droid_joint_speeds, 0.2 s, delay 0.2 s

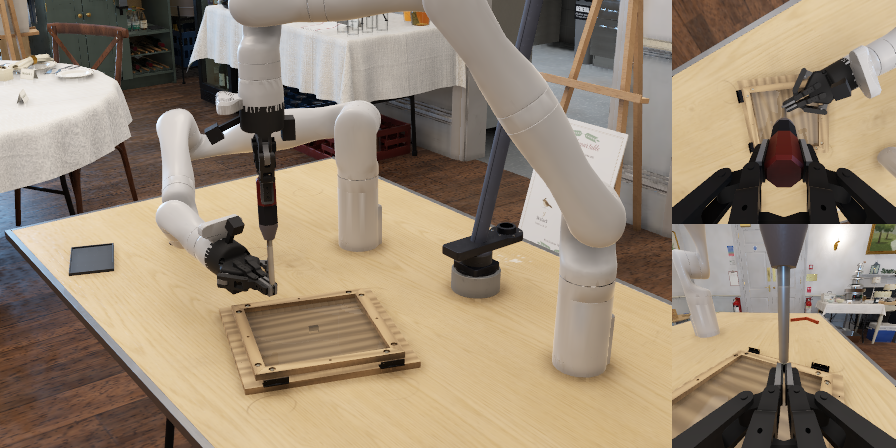R joints -45 97 -67 105 -8 35 119, 457 -64 113, -9 99 -9, 100 9 0, 2. L joints 41 34 -7 59 5 87 -21, 456 -46 308, 0 2 -100, -43 -90 -2, 32. Camera 1166 1222 821, -52 -77 -37, -83 56 -2

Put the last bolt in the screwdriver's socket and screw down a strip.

[0.00, -0.01, -0.01, 0.01, 0.00, 0.00, -0.01, 0.98, 0.00, 0.00, 0.00, -0.01, 0.00, 0.01, 0.00, 0.74]
